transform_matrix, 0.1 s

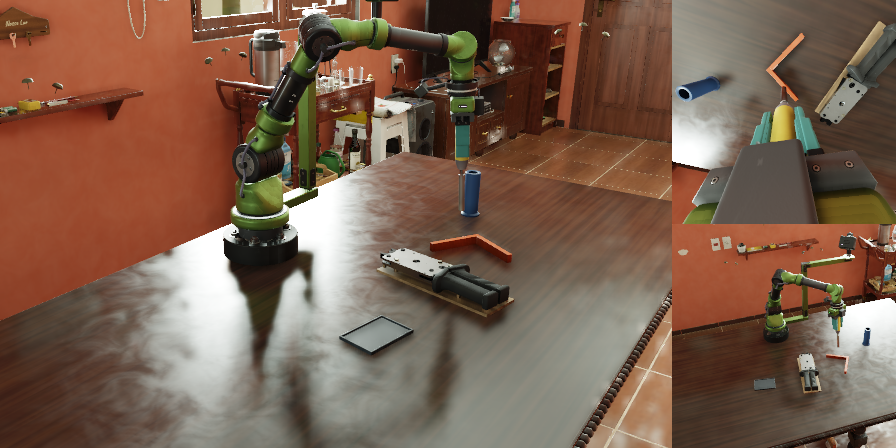R 353 278 239, 5 6 -100, 46 -89 -3, 31. Camera 1021 -1156 658, -54 76 -36, 82 58 1
matrix: 0.885 0.462 0.052 0.353 0.459 -0.886 0.063 0.278 0.076 -0.032 -0.997 0.239; gripper: 0.031

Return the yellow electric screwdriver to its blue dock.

matrix: 0.880 0.470 0.063 0.335 0.465 -0.882 0.077 0.324 0.092 -0.038 -0.995 0.246; gripper: 0.021
